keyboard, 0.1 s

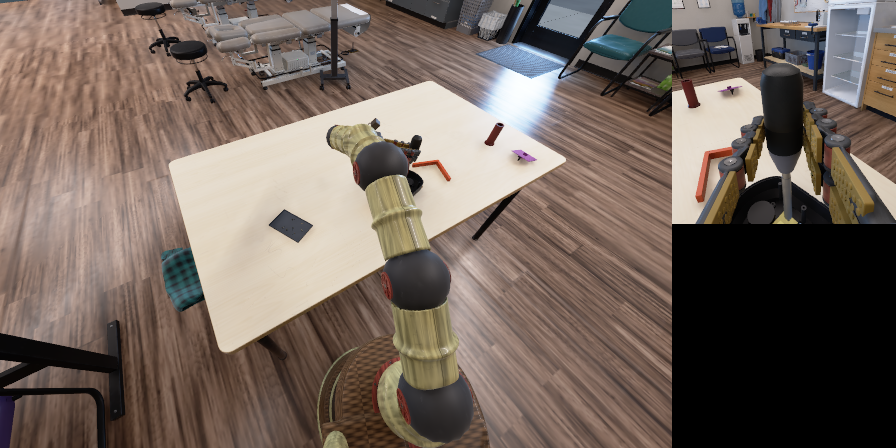R 280 570 744, 98 18 -3, -3 0 -100, 36. Base. Camera 793, 0 81 59, 100 0 0

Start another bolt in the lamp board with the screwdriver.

> d4 f1 s1 x36
